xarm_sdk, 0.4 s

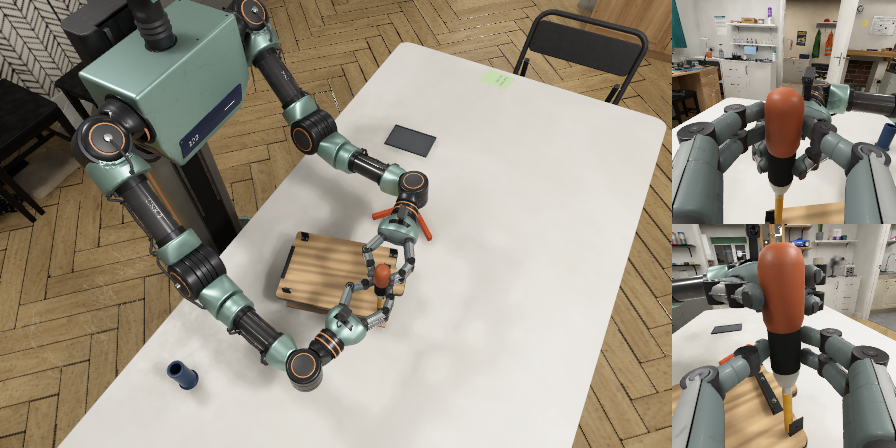R 657 -138 207, 19 98 -2, 98 -19 1, 22, tips 0 -19 145, 12 20 146, -12 20 146. L 658 -127 254, 16 -99 0, -99 -16 0, 27, tips 0 22 145, 12 -22 146, -12 -22 146. Base. Camera 829 -524 1088, -32 46 -83, 86 51 -5
right.set_servo_cartesian([657.1, -138.2, 206.9, 150.4, -88.8, 108.8])
right.set_gripper_position(151)
right.move_thumb(0.0, -19.2, 144.5)
right.move_index(11.5, 20.5, 145.9)
right.move_middle(-11.5, 20.3, 146.1)
left.set_servo_cartesian([657.9, -127.5, 254.2, 149.6, -89.7, -50.5])
left.set_gripper_position(184)
left.move_thumb(0.0, 22.2, 145.0)
left.move_index(11.5, -22.3, 146.3)
left.move_middle(-11.5, -22.3, 145.8)
base.move(0.0, 0.0, 0.0)

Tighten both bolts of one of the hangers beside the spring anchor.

right.set_servo_cartesian([656.9, -138.4, 207.7, 148.2, -88.8, 111.1])
right.set_gripper_position(51)
right.move_thumb(0.0, 11.7, 127.7)
right.move_index(11.5, -4.9, 134.9)
right.move_middle(-11.5, -6.5, 135.2)
left.set_servo_cartesian([657.9, -127.0, 253.8, 127.7, -89.7, -28.6])
left.set_gripper_position(84)
left.move_thumb(0.0, -10.7, 128.1)
left.move_index(11.5, 4.8, 134.3)
left.move_middle(-11.5, 3.2, 135.3)
base.move(0.0, -0.1, 0.0)
